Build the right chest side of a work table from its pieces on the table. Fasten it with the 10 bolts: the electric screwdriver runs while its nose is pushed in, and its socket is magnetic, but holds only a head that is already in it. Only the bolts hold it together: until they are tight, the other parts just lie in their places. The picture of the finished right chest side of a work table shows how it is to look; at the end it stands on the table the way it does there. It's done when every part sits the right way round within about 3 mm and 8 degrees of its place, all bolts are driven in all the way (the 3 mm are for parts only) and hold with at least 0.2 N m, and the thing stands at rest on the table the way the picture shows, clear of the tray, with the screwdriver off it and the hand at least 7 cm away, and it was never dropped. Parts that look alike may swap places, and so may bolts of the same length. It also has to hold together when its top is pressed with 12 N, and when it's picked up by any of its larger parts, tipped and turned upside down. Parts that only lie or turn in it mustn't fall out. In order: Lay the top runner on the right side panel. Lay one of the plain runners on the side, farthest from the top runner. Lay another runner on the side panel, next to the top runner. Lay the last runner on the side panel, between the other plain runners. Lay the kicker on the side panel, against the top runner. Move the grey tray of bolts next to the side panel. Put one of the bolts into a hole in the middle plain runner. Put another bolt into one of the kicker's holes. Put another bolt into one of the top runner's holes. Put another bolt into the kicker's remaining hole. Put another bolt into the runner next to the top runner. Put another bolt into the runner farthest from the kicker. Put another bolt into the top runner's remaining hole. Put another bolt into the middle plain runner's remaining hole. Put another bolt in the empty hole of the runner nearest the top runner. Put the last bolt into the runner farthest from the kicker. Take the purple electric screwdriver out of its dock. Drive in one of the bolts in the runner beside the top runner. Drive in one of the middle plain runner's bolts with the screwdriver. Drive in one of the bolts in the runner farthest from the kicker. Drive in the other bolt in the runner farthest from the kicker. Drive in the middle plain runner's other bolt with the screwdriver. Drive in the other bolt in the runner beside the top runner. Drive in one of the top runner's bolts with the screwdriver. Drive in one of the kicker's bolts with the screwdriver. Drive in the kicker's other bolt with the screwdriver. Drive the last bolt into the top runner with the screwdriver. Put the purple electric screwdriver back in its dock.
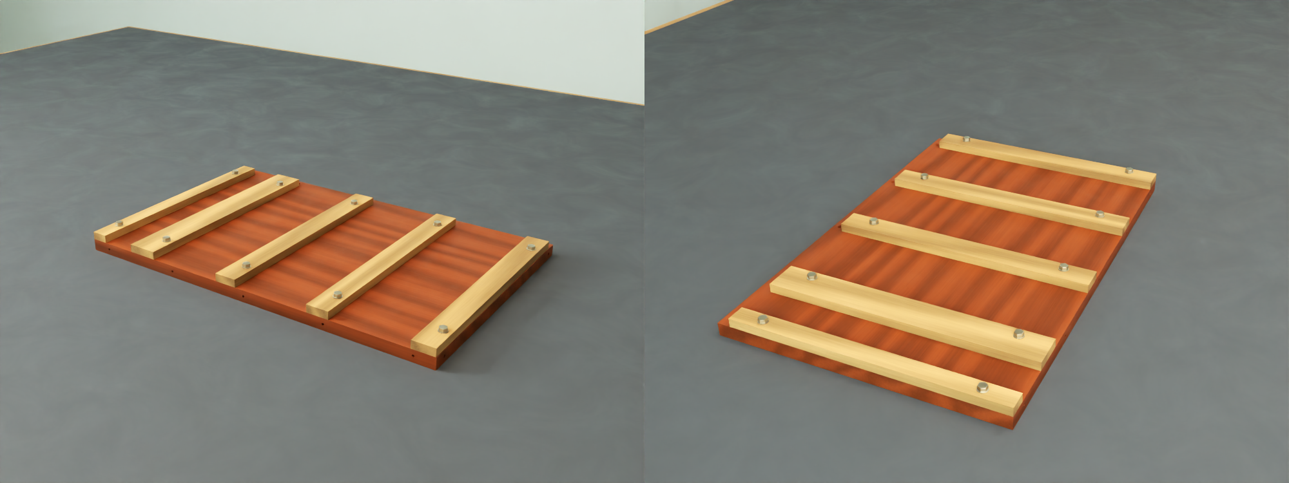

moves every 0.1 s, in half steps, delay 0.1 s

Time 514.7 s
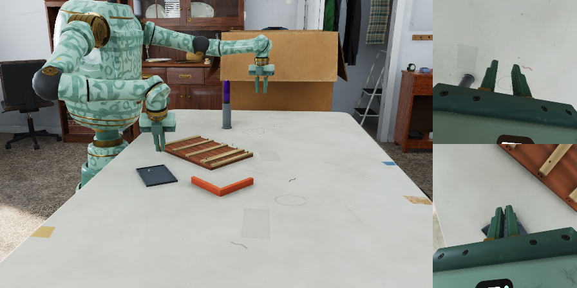C518 R456604553497597526600501506006e390543512 L557581696501600498592498462026e484528712

R535494529463458489500
R535494529464460486500
R534494530465460484500
R536492531466458481500
R539492532468458480500
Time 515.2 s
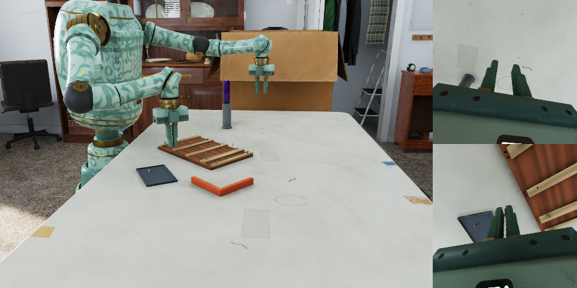C518 R465603560504600491590500543006e406554520 L557581696501600498592498462026e485529713

R539494532471458477500
R537498532473460476500
R534506531477464475500
R528518525483470479500
R515532516490482487500
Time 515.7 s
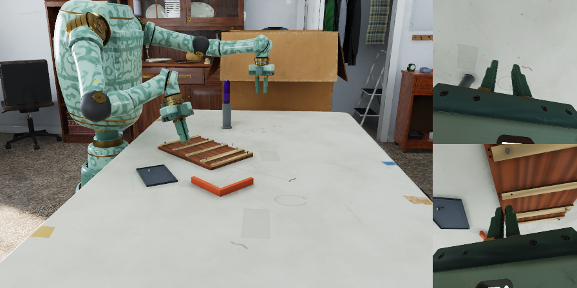C518 R476602568531591471568501573006e413562529 L557581696501600498592498462026e485529713

R505536507
R500522500
hold
R497500499500500500500
R498500501
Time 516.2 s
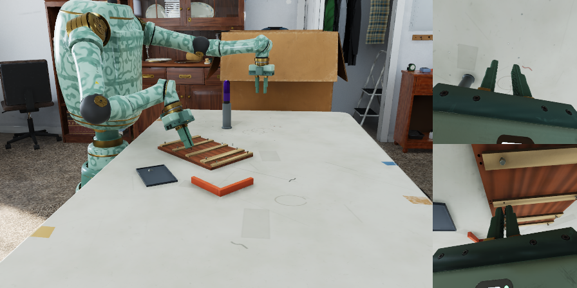C518 R478608570538587470562500579006e411564530 L557581696501600498592498462026e485529713

hold
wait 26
R500500500
R499508498
R497514499
R497512499
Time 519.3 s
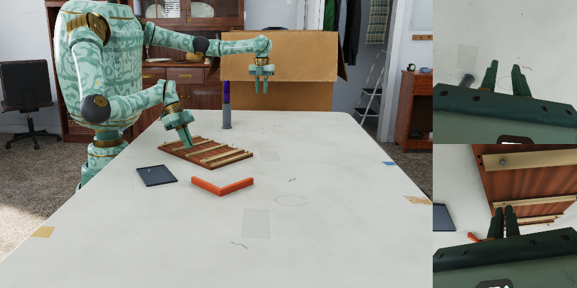C518 R478609570538587470562500579006e411564530 L557581696501600498592498462026e485529713

R498508501
R500506500
R500506500
R498504501
R498504501
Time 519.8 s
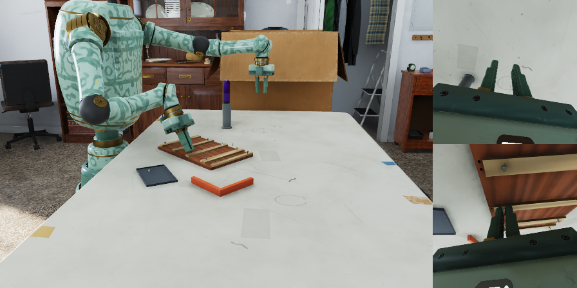C518 R478612570538587469562501579006e411564530 L557581696501600498592498462026e485529713

hold
hold
hold
hold
hold
R500498500500500500515
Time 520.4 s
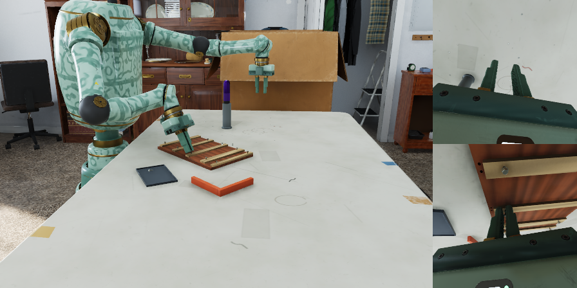C518 R478613570538587470562500579006e411564530 L557581696501600498592498462026e485529713

R500500500500500500508
R498500501
hold
hold
hold
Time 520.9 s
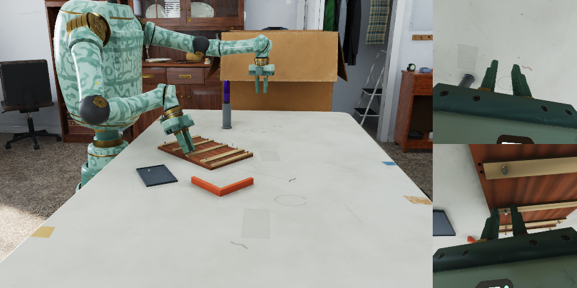C518 R478613570538587470562500579021e411564531 L557581696501600498592498462026e485529713

hold
hold
hold
hold
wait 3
Re467534531
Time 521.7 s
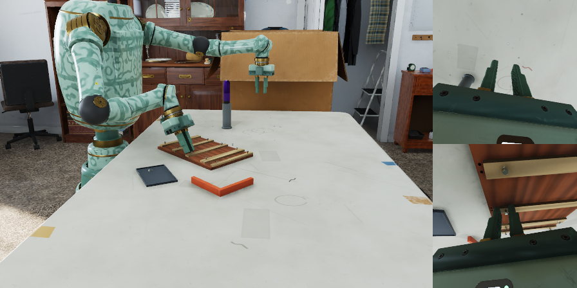C518 R478613570538587470562500579014e411564531 L557581696501600498592498462026e485529713

hold
R497500499
hold
hold
hold
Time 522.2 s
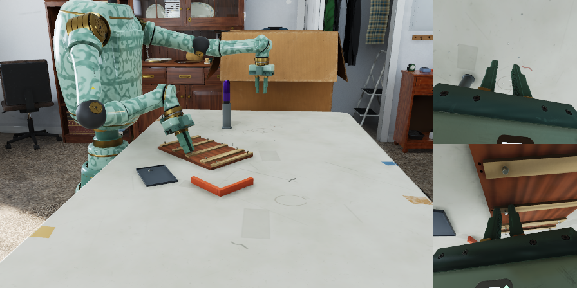C518 R478613570538587470562500579014e407569534 L557581696501600498592498462026e484529713

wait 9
R497494499
R491474495504508505500
R484460487509516511500
R473464476516528517500
R463478468522538521500
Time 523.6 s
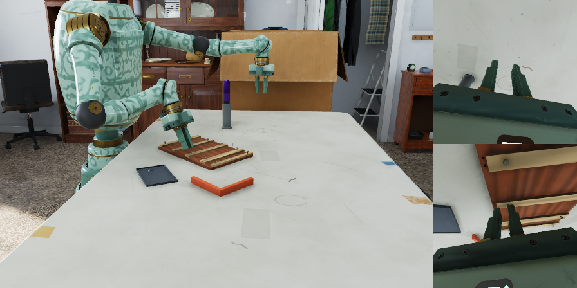C518 R476608569533590471566500575014e406569535 L557581696501600498592498462026e484529713

R460492465527544524500
R459500463529546523503
R459502463530546520500
R461500462531544518495
R463500463534544514500
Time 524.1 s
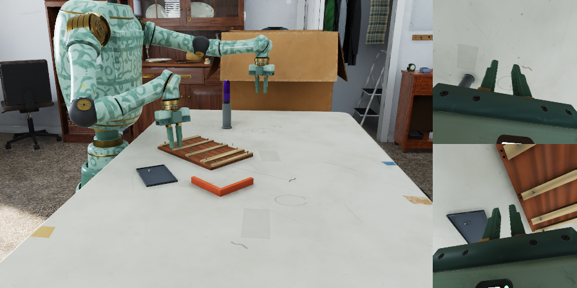C518 R466605560506599487590500544017e402566530 L557581696501600498592498462026e484529713

R465500467535544512500
R466500469536544509500
R468498468535544505500e435486490
R470498469535544501500
R470498469536544498500
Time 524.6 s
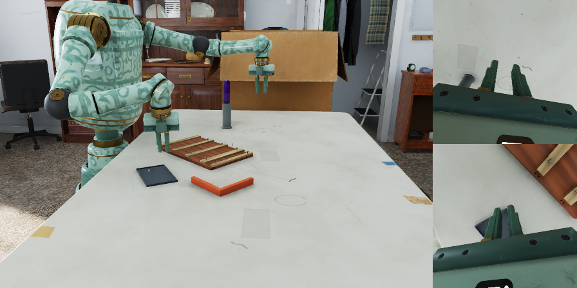C518 R457605551499598520600501504012e387559523 L557581696501600498592498462026e484529713

R471498466535544496500e427506523
R471498466535544495500
R473498466535544490500
R475496465533544486500e438522549
R476496462531544485500
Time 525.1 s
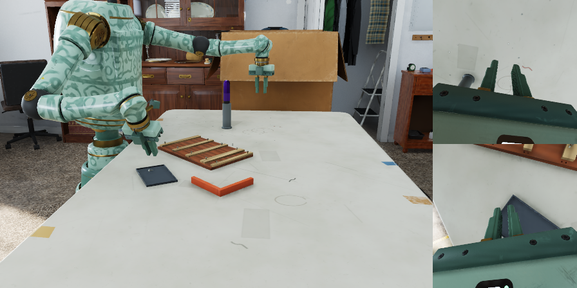C518 R450604542519586548593501463012e368560530 L557581696501600498592498462026e484528712

R476498462530544484500
R479502465527542481500e465528562
R483508468522536480500
R489524479514524488500
R495534489507512495500
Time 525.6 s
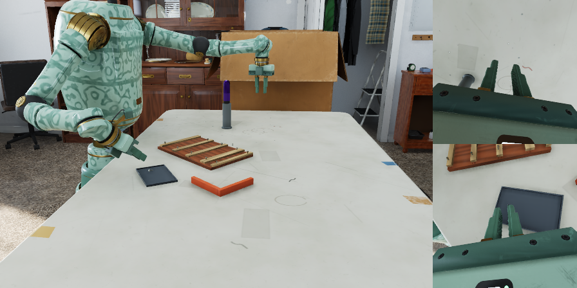C518 R444603532553565555572501430012e356567545 L557581696501600498592498462026e485529713

R498522496
hold
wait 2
R500500500
hold
hold
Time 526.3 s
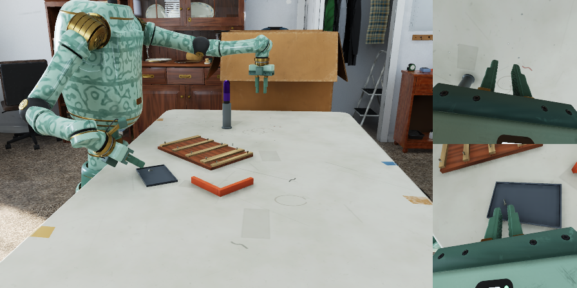C518 R443608531557562554568501426012e357569548 L557581696501600498592498462026e485529713

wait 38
R501500502
R512506513499498498500
R522514523501494497500
R526516526502492499500
R522516523500492500500
R513512516
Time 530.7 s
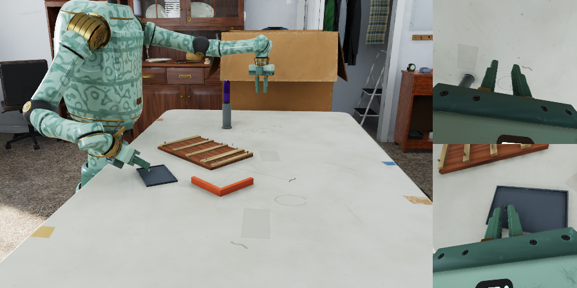C518 R447610534555561556570501429012e360571549 L557581696501600498592498462026e485529713

R506510509500498500500
R501508502
R500508500
hold
R498502501500500500488
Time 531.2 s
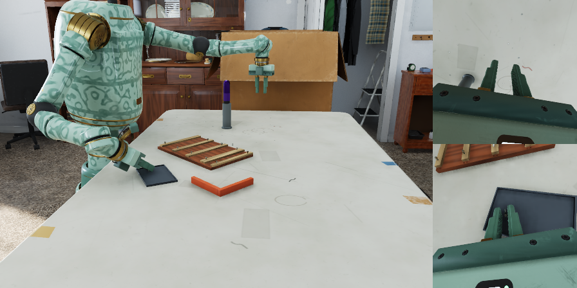C518 R449613537554562557572501431012e362572549 L557581696501600498592498462026e485529713

hold
hold
hold
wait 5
Re462412405
hold
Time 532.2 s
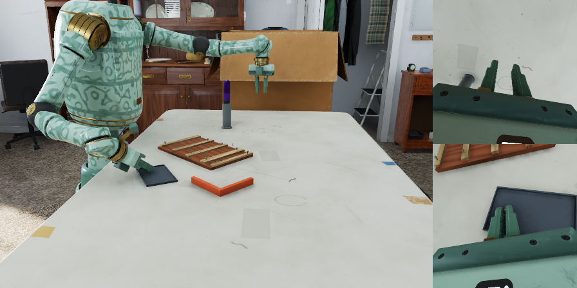C518 R449614537554561557572501431006e362572549 L557581696501600498592498462026e485529713

hold
hold
hold
hold
hold
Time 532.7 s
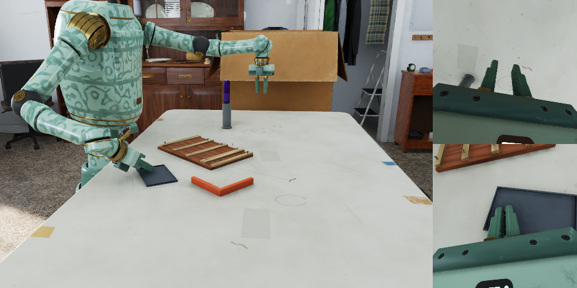C518 R449614537554562557572501431006e357561537 L557581696501600498592498462026e485529713

hold
hold
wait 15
R501486502498498501500
R501458508497494503500
R503442524491484506500
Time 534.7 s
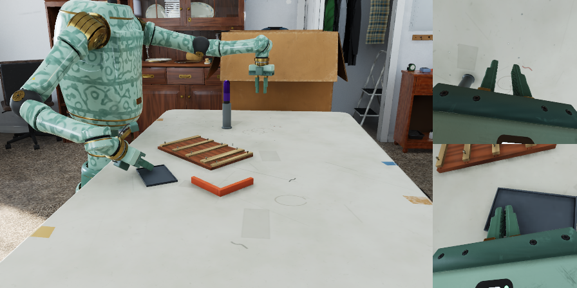C518 R449612537553562557573501432006e357561537 L557581696501600498592498462026e485529713

R506450547485468510500
R510470561480458515500e542464444
R513486568476454514500
R511496571473452513500
R513500568470450510500e587480454
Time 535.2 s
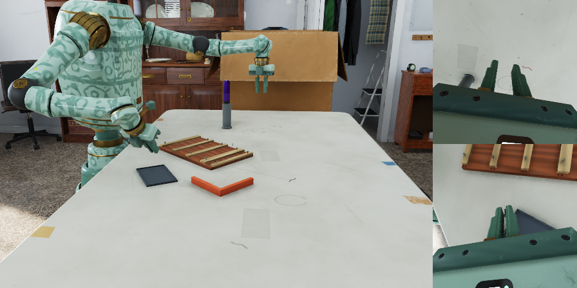C518 R452603552525577558591501459006e364551524 L557581696501600498592498462026e484528712

R514500566469450508500
R515498563469450504500e595510485
R517498562470452501500
R517496562470452499500
R519496562468452496500
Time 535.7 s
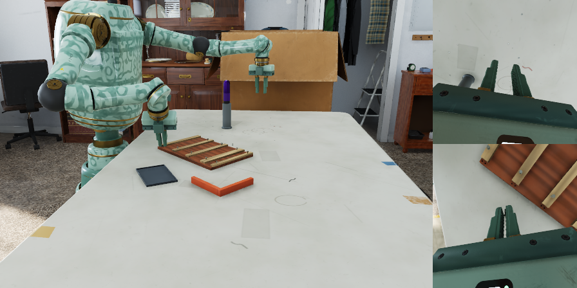C518 R455604569497593538600501504006e388551517 L557581696501600498592498462026e485529713

R523496562468450491500e592544545
R526496563470450490500
R524496566471452488500
R523496568474452485500
R523494568475452482500e572524561
